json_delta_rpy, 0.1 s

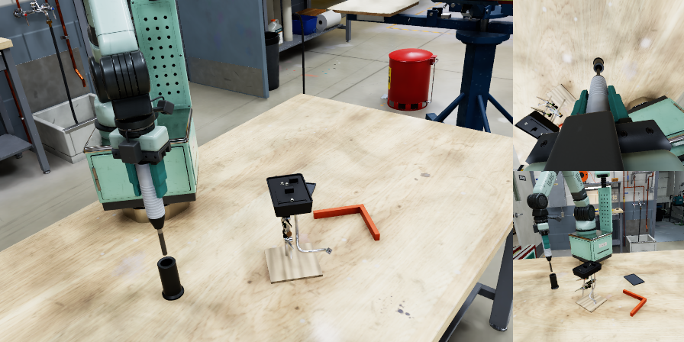R 376 79 268, 0 0 -100, -34 -94 0, 35. Camera 1174 269 727, -87 2 -49, 7 99 -9

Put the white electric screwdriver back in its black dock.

{"arm": {"position": {"x": -0.8, "y": -0.2, "z": -3.9}, "grip": 0.00}}
